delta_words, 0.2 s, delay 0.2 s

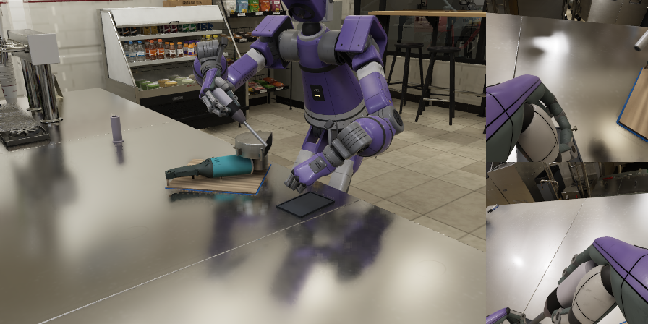R -44 298 1271, 66 64 -38, -65 26 -71, 29, tips 14 22 124, 23 66 125, 6 67 126, -10 43 55. L 132 508 1181, -33 77 55, 78 -10 61, 0, tips 18 -39 106, 19 -51 108, 7 -45 63, -10 -43 56. Base. Camera 572, -1 34 94, 100 2 0

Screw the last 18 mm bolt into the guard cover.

R right 5 down 77 near 10 cw 3 tipright 2 close 15t504531490i499486496m500484493r500500500 L left 35 up 4 away 11 tipaway 12 ccw 13 tipleft 4 open 1t501489494i503513490m500500500r500501500 B500500500
